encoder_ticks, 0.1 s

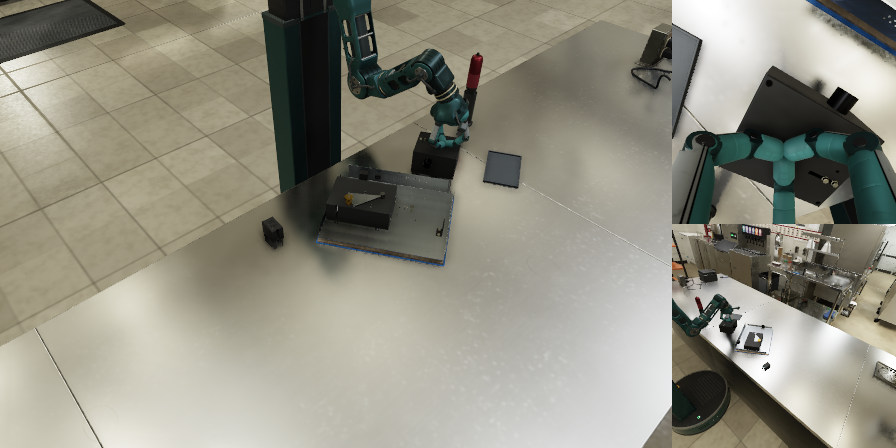R joints 2 9 120 20 -93 156, 456 23 70, 0 0 -100, -87 -50 0, 0, tips 0 -9 136, 7 4 136, -6 3 135. Torso joints 621. Base. Camera 1154 -1002 932, -54 48 -69, 67 74 0
2073,2153,3408,2275,988,3819,0,0,-9,136,7,4,136,-6,3,135,621,0,0,2048

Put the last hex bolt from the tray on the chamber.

2073,2151,3405,2274,992,3817,0,0,-7,135,4,3,134,-4,2,133,621,0,0,2048
